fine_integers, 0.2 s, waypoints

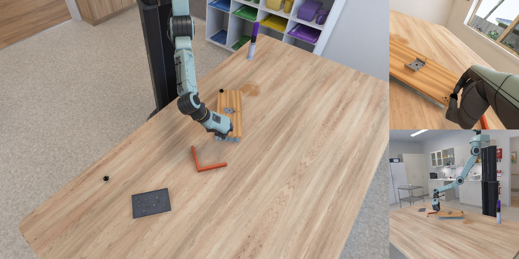R 604 -80 67, -12 10 -99, 59 80 1, 7, tips 23 37 129, 24 73 131, 8 53 82, -13 50 73. Base. Camera 1158 -508 945, -55 30 -78, 48 88 0
60431,-7992,6673,-9362,-28481,-836,711,2258,3669,12871,2380,7306,13079,841,5273,8233,-1323,4950,7284,0,0,0

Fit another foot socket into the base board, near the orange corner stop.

59302,-7146,6064,-9237,-28518,-827,352,2158,3869,12771,2378,7044,12959,841,5283,8236,-1321,4953,7275,5,0,-1
